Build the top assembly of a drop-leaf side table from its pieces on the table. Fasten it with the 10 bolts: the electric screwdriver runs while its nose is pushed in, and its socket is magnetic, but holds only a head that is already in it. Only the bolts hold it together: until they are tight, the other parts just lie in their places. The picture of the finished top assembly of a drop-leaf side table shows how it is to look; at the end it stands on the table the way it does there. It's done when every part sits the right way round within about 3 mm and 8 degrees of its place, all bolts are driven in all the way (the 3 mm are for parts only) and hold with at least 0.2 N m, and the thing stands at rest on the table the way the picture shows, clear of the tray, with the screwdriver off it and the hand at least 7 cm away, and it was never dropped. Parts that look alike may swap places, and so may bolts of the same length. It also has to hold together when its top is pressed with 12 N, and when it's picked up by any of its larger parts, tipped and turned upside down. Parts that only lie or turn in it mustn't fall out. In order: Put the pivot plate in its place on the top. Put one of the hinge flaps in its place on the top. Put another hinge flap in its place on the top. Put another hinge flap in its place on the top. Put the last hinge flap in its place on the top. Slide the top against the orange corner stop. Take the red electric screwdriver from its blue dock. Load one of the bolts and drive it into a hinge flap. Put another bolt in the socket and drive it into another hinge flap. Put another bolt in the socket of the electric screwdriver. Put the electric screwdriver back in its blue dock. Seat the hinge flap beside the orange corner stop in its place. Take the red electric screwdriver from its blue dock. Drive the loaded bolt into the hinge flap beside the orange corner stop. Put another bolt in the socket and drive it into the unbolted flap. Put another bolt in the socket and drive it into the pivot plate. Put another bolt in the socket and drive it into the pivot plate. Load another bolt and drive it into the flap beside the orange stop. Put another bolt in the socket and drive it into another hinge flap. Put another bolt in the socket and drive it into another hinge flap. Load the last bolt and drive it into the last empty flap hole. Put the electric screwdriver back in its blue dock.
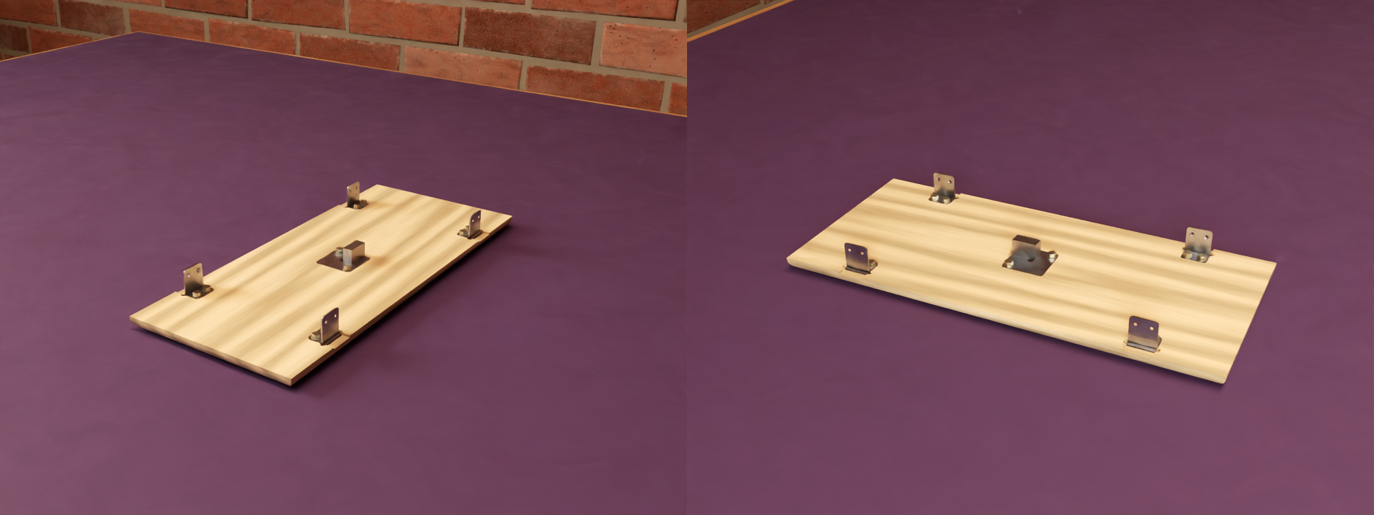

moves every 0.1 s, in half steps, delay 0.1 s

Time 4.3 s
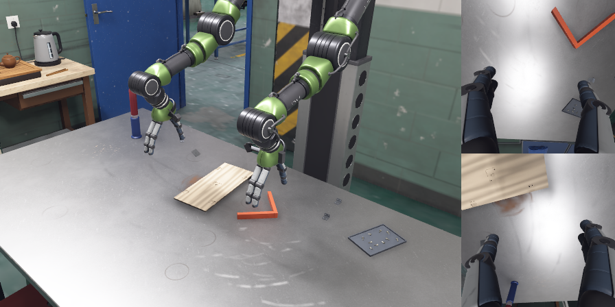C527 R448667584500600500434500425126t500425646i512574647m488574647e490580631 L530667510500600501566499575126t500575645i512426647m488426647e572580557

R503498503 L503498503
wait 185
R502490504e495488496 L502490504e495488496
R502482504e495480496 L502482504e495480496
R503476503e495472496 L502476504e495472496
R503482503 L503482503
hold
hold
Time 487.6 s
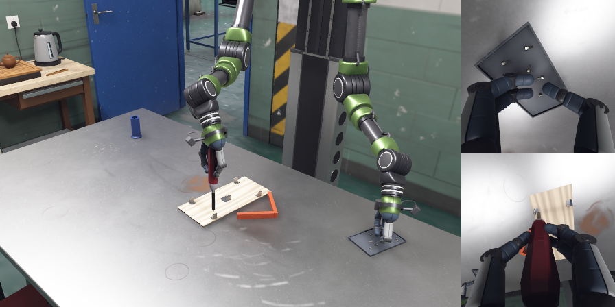C527 R491667537501600500445501583019t500482645i512518646m488518646e506605635 L618709510496600498483497401011t500515630i512486630m488486630e606623608

hold
hold
hold
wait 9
Rt500518493
hold
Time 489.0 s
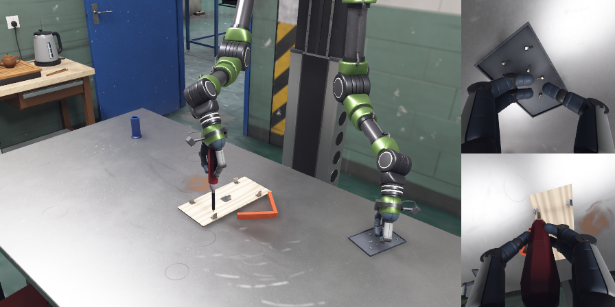C527 R491667537501600500445501583019t500482645i512518646m488518646e506605635 L618709510496600498483497401011t500515630i512486630m488486630e606623608

hold
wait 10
R502496501 L499502502
R504496498 L499508502
R505500497 L499514502
R504508498 L499514502
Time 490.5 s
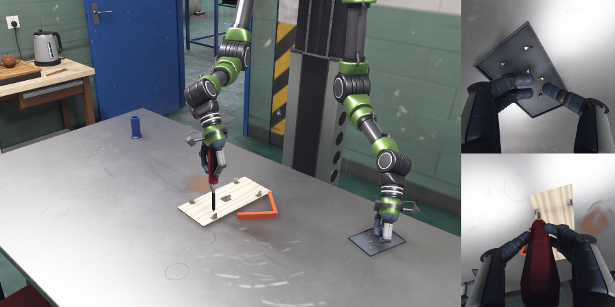C527 R491667537501600500445501583019t500482645i512518646m488518646e506605635 L617710510496600498483497401011t500515630i512486630m488486630e606623608

R502514501 L499514502
R500514503 L500510500
R500510503 L500508503
R500508503
hold
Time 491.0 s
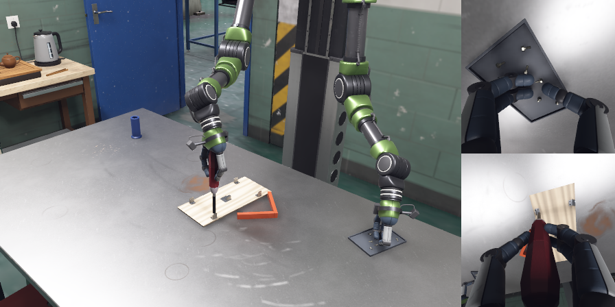C527 R491670537501600500445501583019t500482645i512518646m488518646e506604634 L617712510496600498483497401010t500514629i512486630m488486630e607623606

Lt500502501
R500498500
Lt500502502i500500501
Lt500502502
R500498503
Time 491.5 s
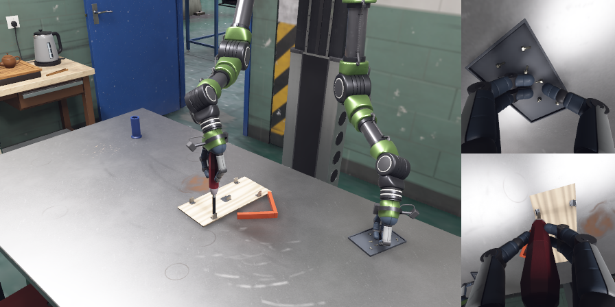C527 R491671536501600499445501583019t500482645i512518646m488518646e506604634 L617712510496600497483497401011t500514628i512486630m488486630e607623606

Lt500503502
hold
hold
Lt500503503
hold
Li500499501
Li500499501
Lt500504503
hold
hold
Li500499501
hold
Lt500505503
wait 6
Lt500506503
Lt500506504
hold
Li500498501
hold
hold
Li500499501
R502498501
R502500501
hold
hold
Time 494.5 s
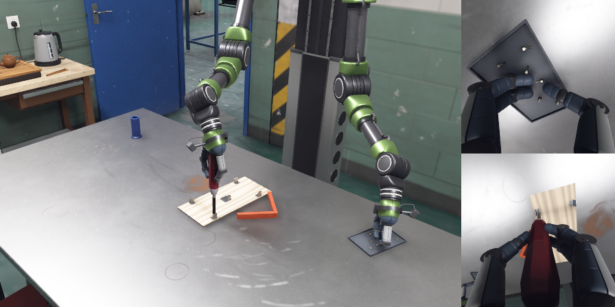C527 R491671536501600499445501583019t500482645i512518646m488518646e506604634 L617712510496600497483497401012t500515630i512486631m488486630e607623606

R500498500
hold
R502498501
R503498503
Li500499500
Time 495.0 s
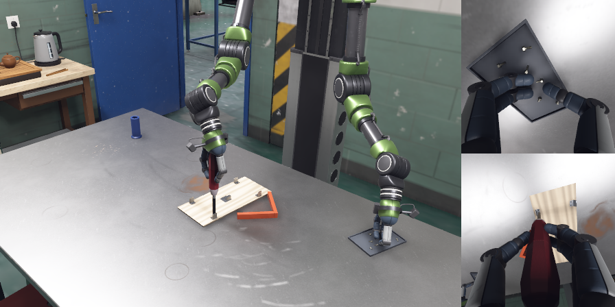C527 R491671536501600499445501583019t500482645i512518646m488518646e505603634 L617712510496600497483497401012t500515630i512486631m488486630e607623606

R502500504 Li500499500
R499498504 Li500499500
Li500501500
R496498502 Li500501500
R497498500
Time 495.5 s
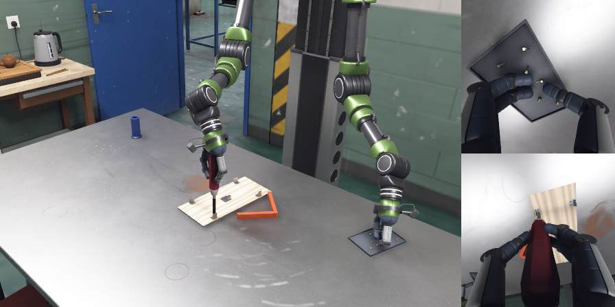C527 R491672537501600499445501583019t500482645i512518646m488518646e506604634 L617712510496600497483497401012t500515630i512485631m488486630e607623606

R498498499
R503498497
R504498498
R507498501
R505498504
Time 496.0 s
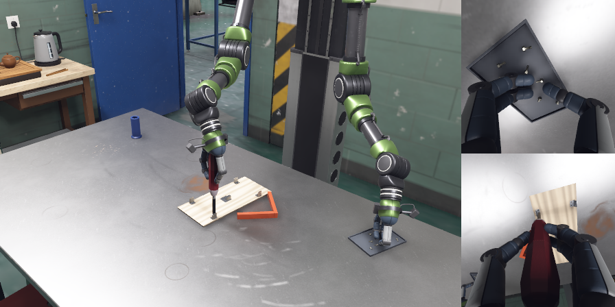C527 R491672536501600499445501583019t500482645i512518646m488518646e505603633 L617712510496600497483497401012t500515630i512486631m488486630e607623606

hold
R499498504
R497498503 Lt500505503
hold
hold
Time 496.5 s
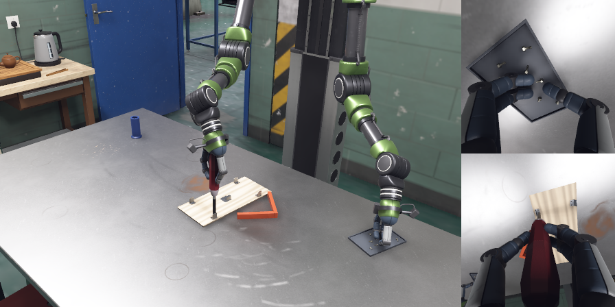C527 R491672537501600499445501583019t500482645i512518646m488518646e506604634 L617712510496600497483497401012t500515630i512486631m488486630e607623606

hold
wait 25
R502498501 Lt500497501i500505500m500505500
R502502501 Lt500495500
R502504501 Li500505500
R500506503 Lt500495500i500505500m500505500
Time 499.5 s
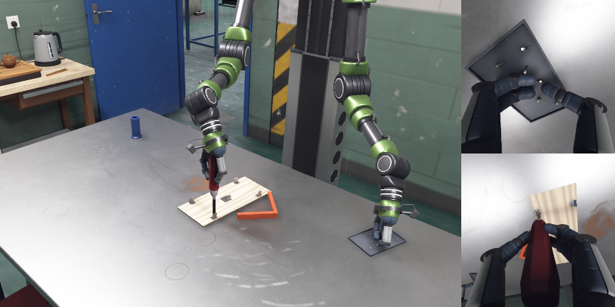C527 R491672536501600499445501583019t500482645i512518646m488518646e506604634 L617712510496600497483497401004t500512629i512490631m488490630e607623606

R500508503 Lt500496500i500505500m500505500
R499510504 Lt500496501i500504500
Lt500500501i500501500m500501500
Lt500499499i500502499m500502499
R502508504 Lt500497498i500503498m500503498
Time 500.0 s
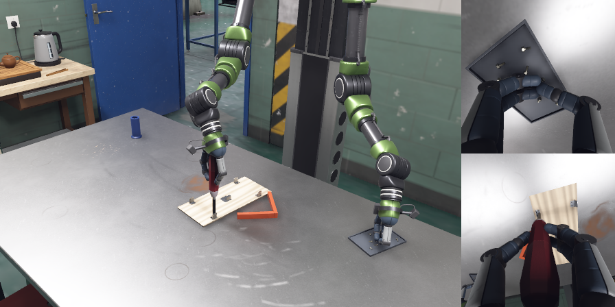C527 R491673536501600499445501583019t500482645i512518646m488518646e505603633 L617712510496600497483497401000t500507628i512495630m488495631e607623606

Lt500496498i500504498m500504498
R500508506 L499500504
R500508506 L500496503
L499490502
R500508506 L499484502
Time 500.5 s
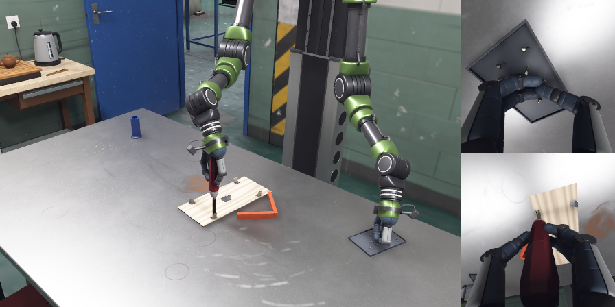C527 R491673536501600499445501583019t500482645i512518646m488518646e505603633 L617712510496600498483497401000t500505627i512496629m488497629e607623606

R500508506 L499476502t500497499
R500510506 L499472502
L500470500
R500510506 Lm500503499
R500510506 Lt500499500i500501499m500502499
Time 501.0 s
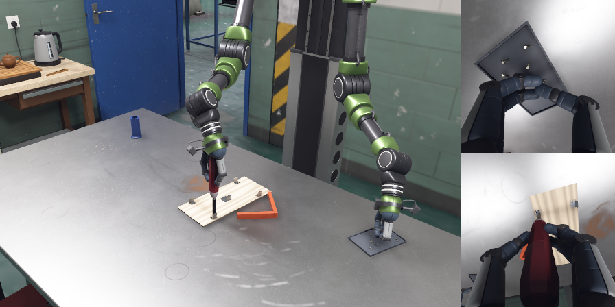C527 R491674536501600499445501583019t500482645i512518646m488518646e505603633 L617708510496600498483497401000t500504627i512497629m488497630e606623608

hold
R502510504 Lm500502499
R500512506
hold
R500510506
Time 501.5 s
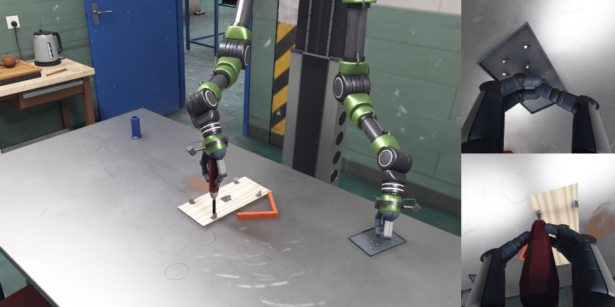C527 R491674536501600500445501583019t500482645i512518646m488518645e505603633 L617707510496600498483497401000t500504627i512497630m488496630e606623608

hold
L499498502
Rt500518492
hold
hold
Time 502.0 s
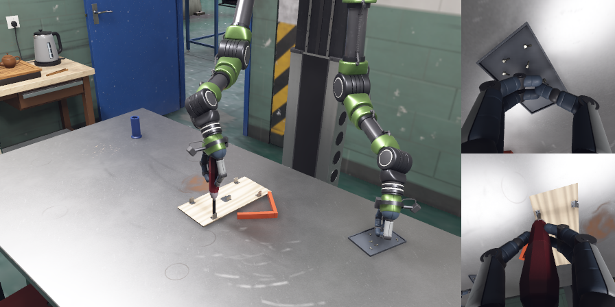C527 R491674536501600500445501583019t500482645i512518646m488518645e505603633 L617707510496600498483497401000t500504627i512497630m488496630e606623608

L500498503
hold
Rt500518493
hold
hold
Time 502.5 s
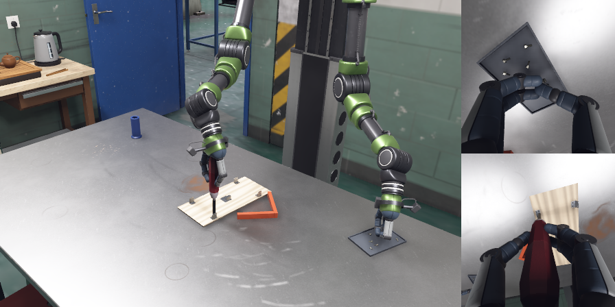C527 R491674536501600500445501583019t500482645i512518646m488518645e505603633 L617707510496600498483497401000t500504627i512497630m488496630e606623608

R500508506500500500500
hold
hold
hold
hold
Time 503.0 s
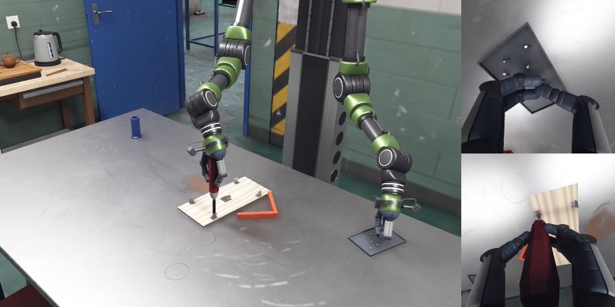C527 R491674536500600500445501583019t500482645i512518646m488518645e505603633 L617707510496600498483497401000t500504627i512497630m488496630e606623608

hold
hold
hold
hold
hold
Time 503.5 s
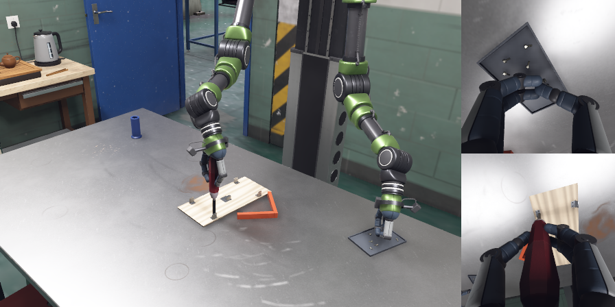C527 R491674536500600500445501583019t500482645i512518646m488518645e505603633 L617707510496600498483497401000t500504627i512497630m488496630e606623608

hold
hold
hold
hold
hold
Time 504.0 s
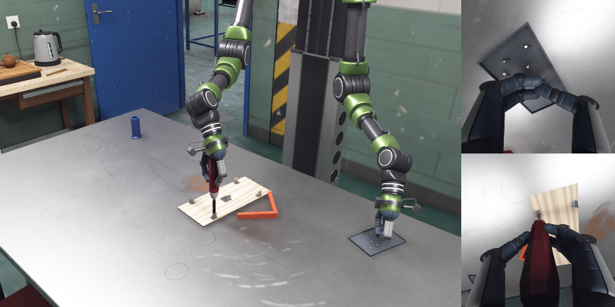C527 R491674536500600500445501583019t500482645i512518646m488518645e505603633 L617707510496600498483497401000t500504627i512497630m488496630e606623608

hold
hold
hold
hold
hold
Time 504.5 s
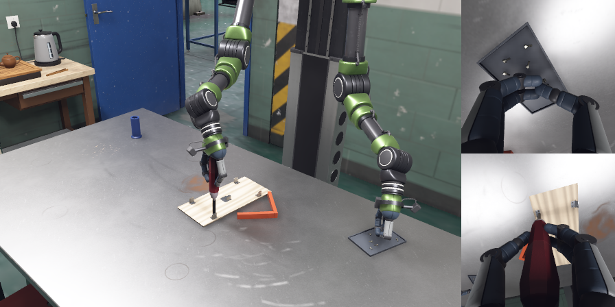C527 R491674536500600500445501583019t500482645i512518646m488518645e505603633 L617707510496600498483497401000t500504627i512497630m488496630e606623608

hold
hold
hold
hold
hold
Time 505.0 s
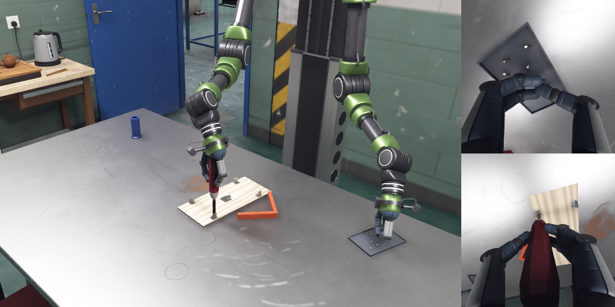C527 R491674536500600500445501583019t500482645i512518646m488518645e505603633 L617707510496600498483497401000t500504627i512497630m488496630e606623608

hold
hold
hold
hold
hold
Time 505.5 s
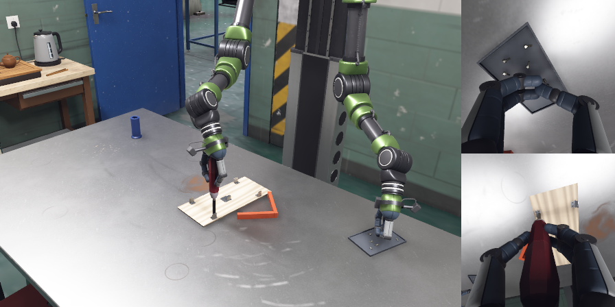C527 R491674536500600500445501583019t500482645i512518646m488518645e505603633 L617707510496600498483497401000t500504627i512497630m488496630e606623608

hold
hold
hold
hold
hold
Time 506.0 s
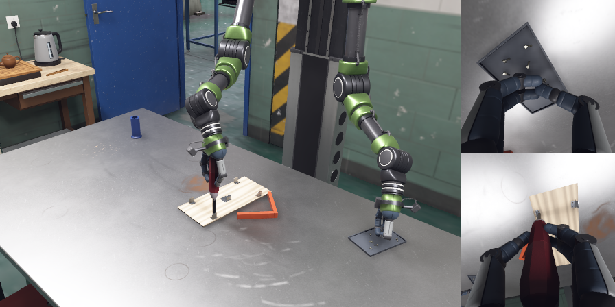C527 R491674536500600500445501583019t500482645i512518646m488518645e505603633 L617707510496600498483497401000t500504627i512497630m488496630e606623608

hold
hold
hold
hold
hold
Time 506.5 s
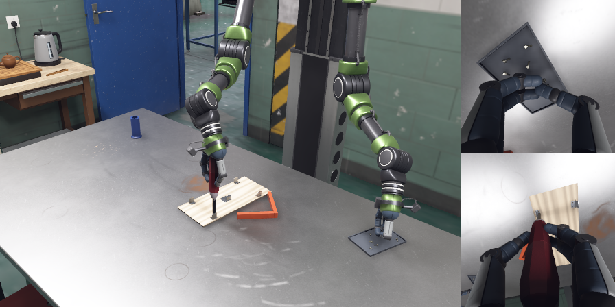C527 R491674536500600500445501583019t500482645i512518646m488518645e505603633 L617707510496600498483497401000t500504627i512497630m488496630e606623608

hold
hold
hold
hold
hold
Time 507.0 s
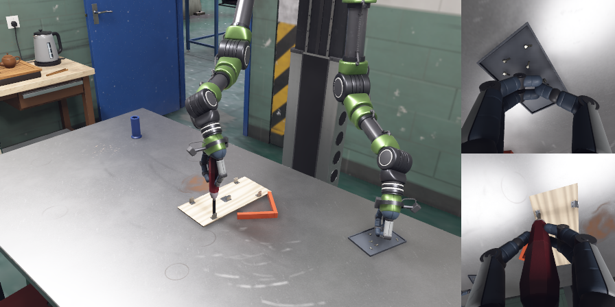C527 R491674536500600500445501583019t500482645i512518646m488518645e505603633 L617707510496600498483497401000t500504627i512497630m488496630e606623608

hold
hold
hold
hold
hold
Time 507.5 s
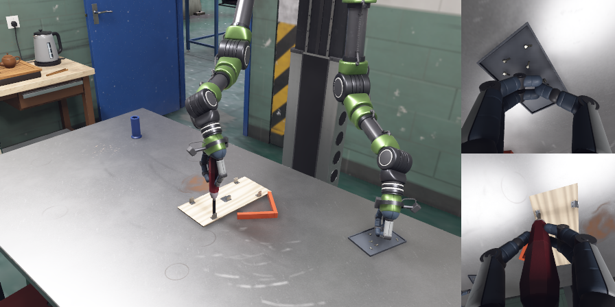C527 R491674536500600500445501583019t500482645i512518646m488518645e505603633 L617707510496600498483497401000t500504627i512497630m488496630e606623608

hold
hold
hold
hold
hold
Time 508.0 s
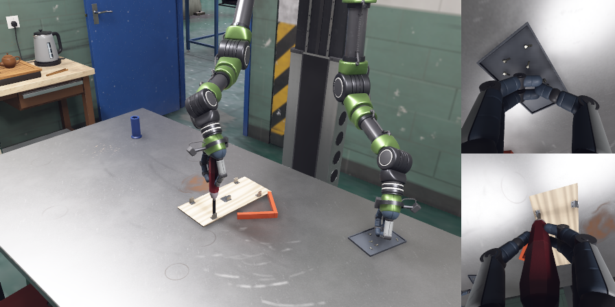C527 R491674536500600500445501583019t500482645i512518646m488518645e505603633 L617707510496600498483497401000t500504627i512497630m488496630e606623608

hold
hold
hold
hold
hold
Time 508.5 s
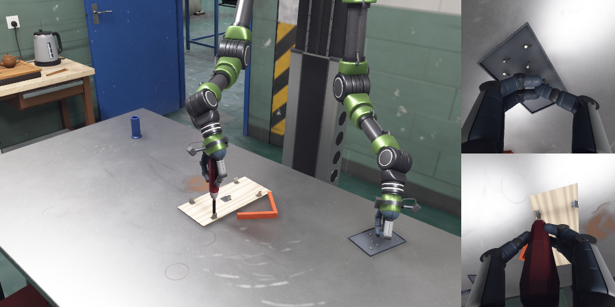C527 R491674536500600500445501583019t500482645i512518646m488518645e505603633 L617707510496600498483497401000t500504627i512497630m488496630e606623608

hold
hold
hold
hold
L497498503500502500500
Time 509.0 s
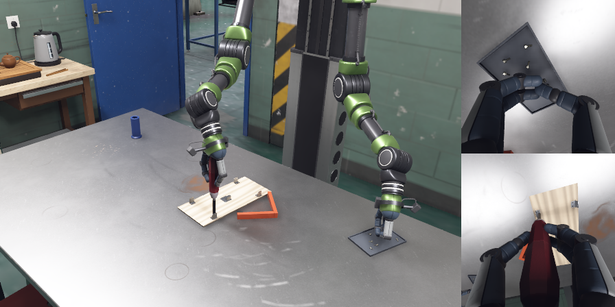C527 R491674536500600500445501583019t500482645i512518646m488518645e505603633 L617707510496600498483497401000t500504627i512497630m488496630e606623608

R500506506 L488496508496510502500
R500502506498500499500 L474494515492518503500
R501500511494500500500 L458494525486528507500
R501498517490500499500 L445494534482538509500
R502500528483500501500 L436492538477544512500
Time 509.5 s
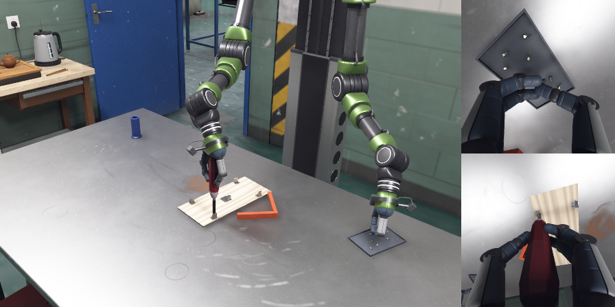C527 R491674536500600498445502583019t500482645i512518646m488518645e505603633 L613706512494600494473493404000t500504627i512497630m488496630e606623611

R502500538475500502500 L431494541474550512500
R503504549467500501500 L424492543473554514500
R502506557462500502500 L420492545470556514500
R503510561457500501500 L417490548470558514500
R504514564456500502500 L417492548469560515500
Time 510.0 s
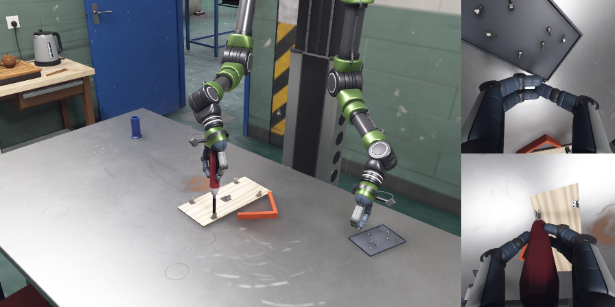C527 R492674543499598480445517582019t500482645i512518646m488518645e509613649 L598705520481596481443474422000t500504627i512497630m488496630e604623621

R503514561457500501500 L416492546470560517500
R503514555462500502500 L414494548470562517500
R504506545467500501500 L413494547470562517500
R503496537475500502500 L414494548469562515500
R503478524484500500500 L414494548469562515500
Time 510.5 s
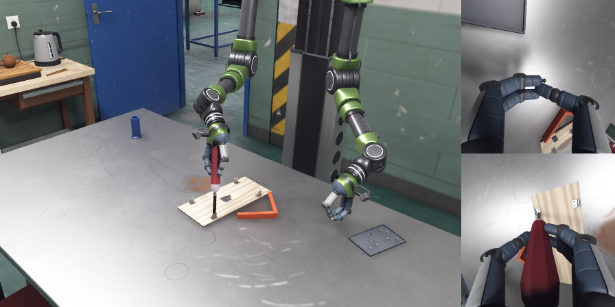C527 R492676553499589455444537574019t500482645i512518646m488518646e515621670 L581704529462589474421454458000t500504628i512497630m488496630e603623626

R508462515494500498500 L414494548470562514500
R518450500506496490500 L414494548471562515500
R533446489520492480500 L414494545471562515500
R556448471534486466500 L416494544471562515500
R575454459546482455500 L417494542471560515500
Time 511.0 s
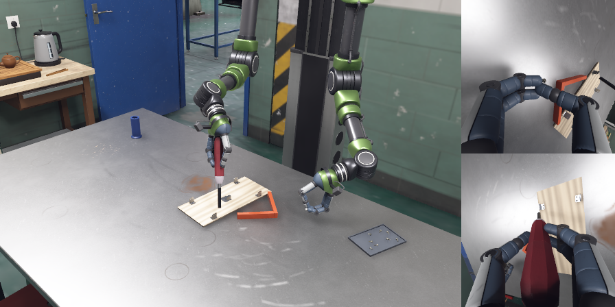C527 R496669554505590456445540573019t500482645i512518646m488518646e516622673 L563703538444579476418443504000t500504628i512497630m488496630e604623624

R590460450557478446500 L421492540474556515500
R597462448561476444500 L428488536476552513500
R594466454555478447500 L437486531481542510500
R584474464549480455500 L448484524485534508500
R565484476534486466500 L462482520490524505500
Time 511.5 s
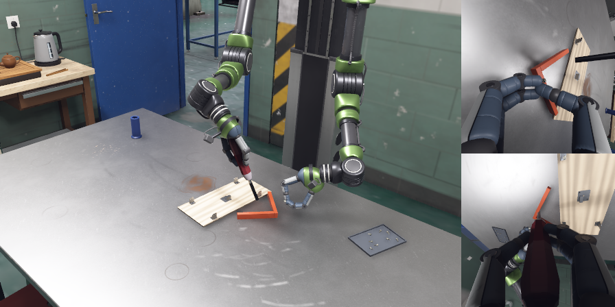C527 R514662545541591493446531578019t500482645i512518646m488518646e508613648 L548701545430570486431440542000t500504628i512497630m488496630e605623617

R544492485521492478500 L474482512493514505500
R525496495512496489500 L485486508
R511498499 L493492505499504502500
hold
hold
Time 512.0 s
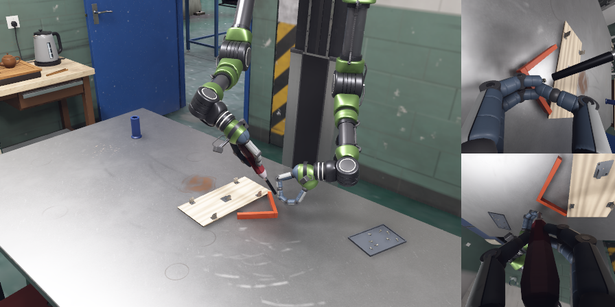C527 R522661542552585508445526580019t500482645i512518646m488518646e506605635 L543698547428568489437440549000t500504628i512497630m488496630e605623616

L500496503
L500496503
hold
hold
hold
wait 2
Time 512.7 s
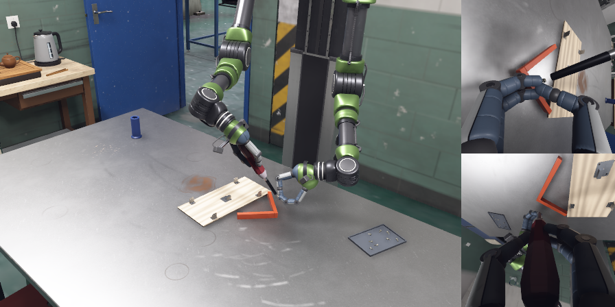C527 R521661542552585508445526580019t500482645i512518646m488518646e506604634 L543698546428568490437440550000t500504628i512497630m488496630e605623616

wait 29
L497498503
L493496502
L492494503
L490492502
hold
Ri500484493
hold
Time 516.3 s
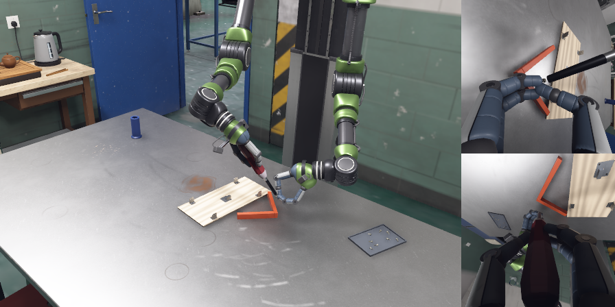C527 R521661542552585508445526580019t500482645i512518646m488518646e506604634 L542697546428568490437440549000t500504628i512497630m488496630e605623616

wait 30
R502498504i500484494
R503502503500502500500
hold
R503500503
R502498504
R500498506
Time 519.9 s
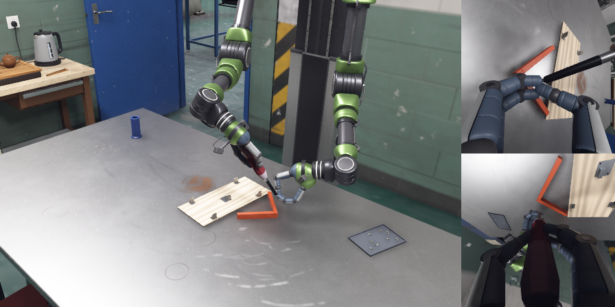C527 R522662542552585507446526580019t500482645i512518646m488518646e507604635 L542697546428568490437440550000t500504628i512497630m488496630e605623616

R499500504
hold
Li500502500
R499498502
R500498500
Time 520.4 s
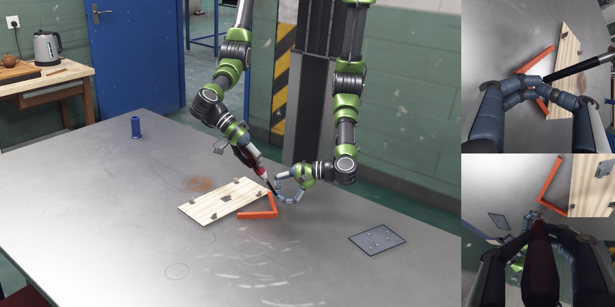C527 R522662542552585507446526580019t500482645i512518646m488518646e507605635 L542697546428568490437440550000t500504628i512497630m488496630e605623616

R503496500
R503496503
hold
R500496506
R499498507
